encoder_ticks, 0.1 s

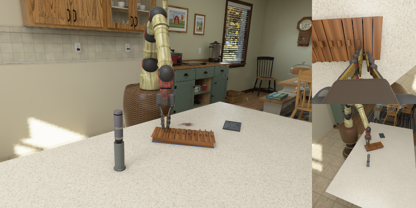R joints 32 20 35 87 1 38 19, 521 -298 51, 1 1 -100, -79 -62 -1, 10. Torso joints 154. Base. Camera 1307 -1064 474, -72 64 -27, 66 75 2
2409,2272,2447,3040,2065,2479,2266,10,154,0,0,2048

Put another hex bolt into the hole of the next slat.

2408,2272,2447,3039,2060,2477,2174,10,154,0,0,2048
